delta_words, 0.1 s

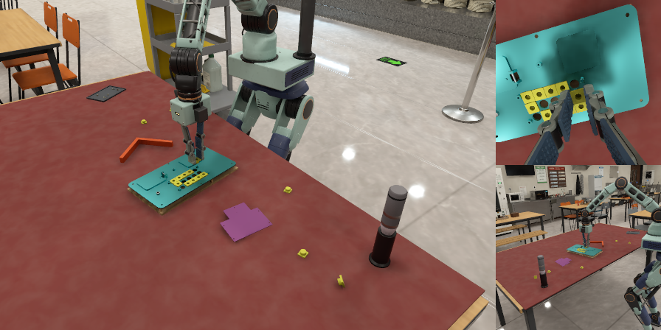R -157 595 934, 0 100 1, 68 0 73, 18. Base. Camera 671, 0 56 83, 100 1 0

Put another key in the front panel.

R right 3 down 18 near 10 ccw 1 close 6
